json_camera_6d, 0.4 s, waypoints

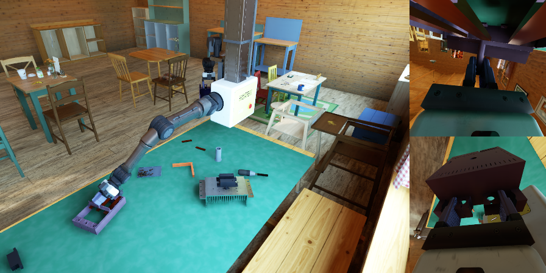R 31 -388 1875, 1 93 37, 100 -4 7, 71. L -544 326 1234, -63 72 -29, 70 37 -61, 11. Base. Camera 1024, 0 -85 -53
{"right": {"position": [0.031, -0.388, 1.875], "rotation": [-0.082, -0.368, 0.926, 0.997, -0.040, 0.072], "gripper": 0.071}, "left": {"position": [-0.544, 0.326, 1.234], "rotation": [0.325, 0.590, 0.739, 0.703, 0.372, -0.606], "gripper": 0.011}, "base": [0.000, 0.000, 0.000]}

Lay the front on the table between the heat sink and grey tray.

{"right": {"position": [0.030, -0.389, 1.874], "rotation": [-0.082, -0.369, 0.926, 0.997, -0.039, 0.072], "gripper": 0.061}, "left": {"position": [-0.637, 0.288, 1.290], "rotation": [0.370, 0.625, 0.688, 0.568, 0.434, -0.700], "gripper": 0.000}, "base": [0.000, 0.000, 0.000]}
